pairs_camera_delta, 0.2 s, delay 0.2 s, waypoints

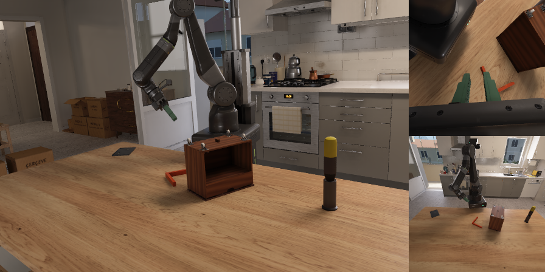R -140 -85 1581, 62 77 -12, 1 -16 -99, 22. Base. Camera 503, -7 -97 -23

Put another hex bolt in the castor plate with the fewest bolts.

position x=-64 y=+10 z=+64 rotation rx=+2.7 ry=+16.6 rz=-2.9 | base forward=+0 left=+0 turn_left=+0.0
